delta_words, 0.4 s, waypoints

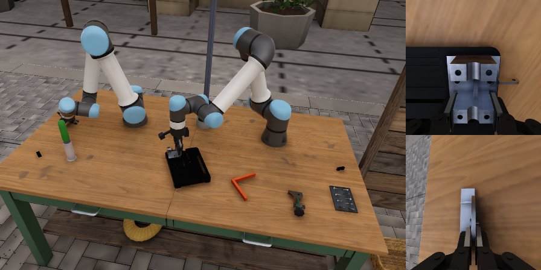R -756 1010 1470, -35 73 58, 83 53 -17, 4. L -94 987 1202, 0 100 0, -28 0 96, 39. Camera 1048, 2 60 80, 100 -3 0

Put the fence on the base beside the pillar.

R up 3 near 1 tipaway 0 close 4 L right 1 tipaway 0 open 10
